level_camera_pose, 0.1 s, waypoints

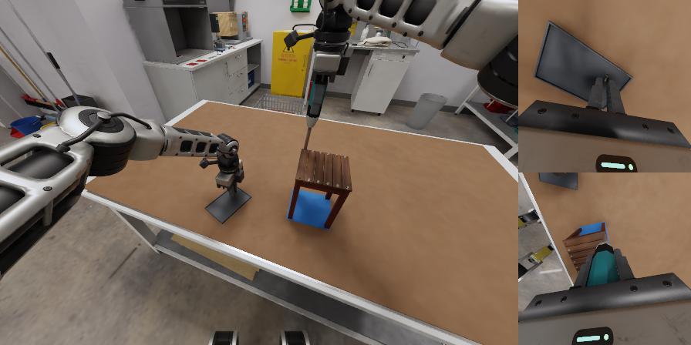R 146 186 442, 0 100 1, 27 -1 96, 34. L -99 507 420, 0 100 0, 34 0 94, 9. Base. Head 0 44. Camera 531, 0 70 72, 100 0 0
R536547360500600501527499596034 L475627355500600500534500594009 B500500500 E500500

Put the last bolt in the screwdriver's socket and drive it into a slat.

R536547361499600501527499596001 L475629355500600500538500593010 E499497
